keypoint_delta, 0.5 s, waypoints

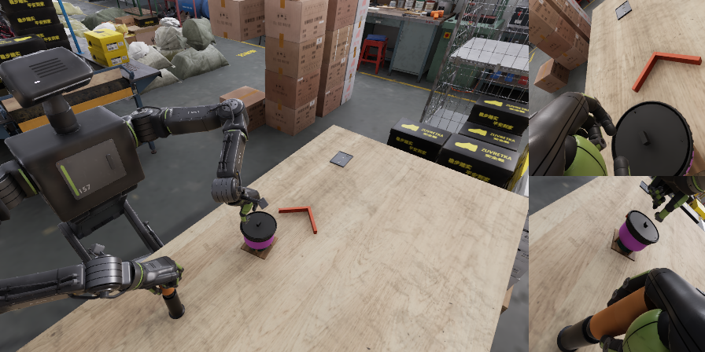R -274 727 415, 0 100 0, 67 0 74, 28, tips 15 28 124, 24 72 126, 6 69 125, -10 40 58, -21 40 53. L -52 720 662, -1 100 0, -41 -1 -91, 16, tips 18 -25 106, 17 -68 108, 6 -43 74, -10 -41 66, -21 -39 59. Base. Camera 884, -1 64 77, 100 1 0

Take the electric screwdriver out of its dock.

R499503499509500511490500489t502520493i498489497m500489496r500502497l500501498 L500500499498500496502500504t500500500i500500500m500500500r500500499l500500500 B500500500
